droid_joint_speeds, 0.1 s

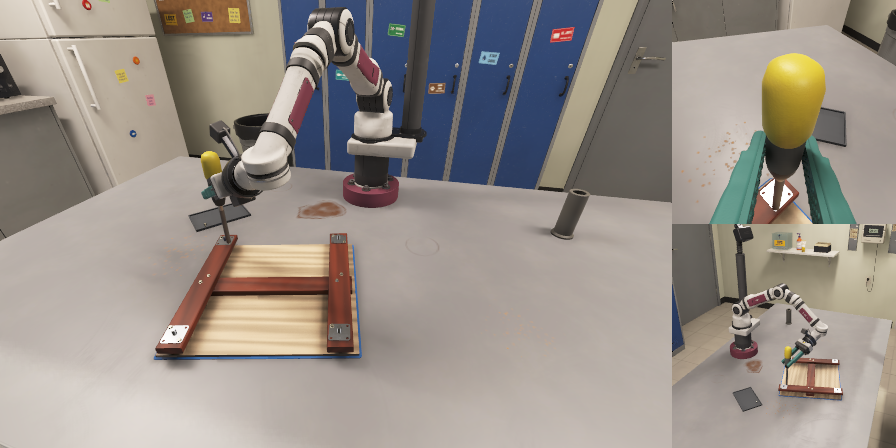R joints 7 56 74 -89 107 -78, 387 -247 164, -44 -77 -46, -87 50 0, 29. Camera 867 158 434, -81 -26 -52, -29 96 -2

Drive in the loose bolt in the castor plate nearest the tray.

[0.00, 0.00, 0.00, 0.00, 0.00, 0.00, 1.00]
